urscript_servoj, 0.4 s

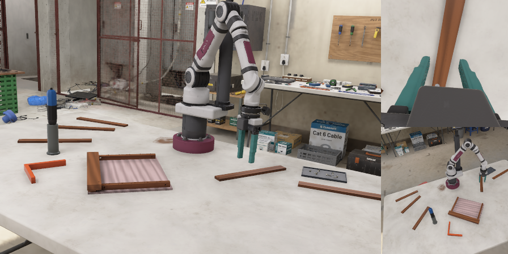R joints -64 30 119 -11 36 78, 155 310 66, 2 -1 -100, -36 -93 0, 45. Camera 1323 850 468, -81 -53 -24, -56 83 5
servoj([-1.1202, 0.5273, 2.0767, -0.1988, 0.6298, 1.3686])
rq_move(111)

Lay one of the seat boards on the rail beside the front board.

servoj([-1.2060, 0.6119, 2.0750, -0.1291, 0.5324, 1.5294])
